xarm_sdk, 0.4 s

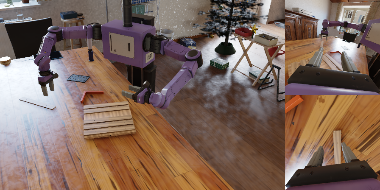R 573 -256 104, 0 1 -100, 97 23 0, 59. L 471 272 219, 0 -100 0, -100 0 0, 59. Base. Camera 1552 1026 987, -73 -44 -52, -52 86 0
right.set_servo_cartesian([573.4, -256.4, 103.9, 179.9, -0.3, 103.4])
right.set_gripper_position(530)
left.set_servo_cartesian([470.5, 272.0, 219.0, 155.9, -89.9, -65.9])
left.set_gripper_position(530)
base.move(0.0, 0.0, 0.0)

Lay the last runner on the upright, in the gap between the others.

right.set_servo_cartesian([604.2, -343.1, 102.4, 179.9, 0.1, 96.4])
right.set_gripper_position(557)
left.set_servo_cartesian([470.5, 271.9, 219.1, 182.5, -89.9, -92.5])
base.move(-0.1, 0.0, 0.0)
